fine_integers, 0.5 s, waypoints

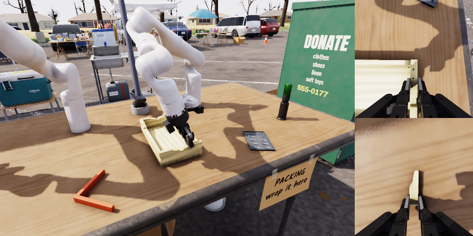R 267 -722 28, 0 0 -100, 24 97 0, 15. L 531 55 76, 1 34 -94, 100 -1 0, 13. Camera 1073 -218 460, -83 35 -43, 41 91 -4
26740,-72187,2826,-3843,-31171,-62,1549,53067,5483,7568,-20442,-20239,-3610,1326

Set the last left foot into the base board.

26742,-72183,2847,-3838,-31094,4,14,52971,5495,7168,-20584,-20144,-3591,2822
